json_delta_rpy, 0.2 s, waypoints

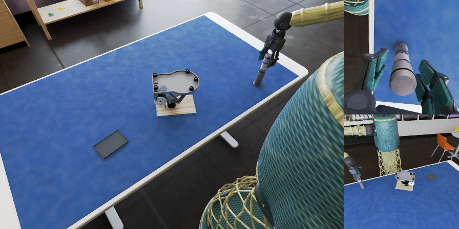R 627 -372 185, 0 2 -100, 100 0 0, 60. Base. Camera -41 544 981, 55 -27 -79, -44 -90 0

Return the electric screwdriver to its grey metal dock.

{"arm": {"position": {"x": 0.2, "y": -0.7, "z": 42.5}, "rotation": {"roll": 0.0, "pitch": 0.2, "yaw": 0.0}}}
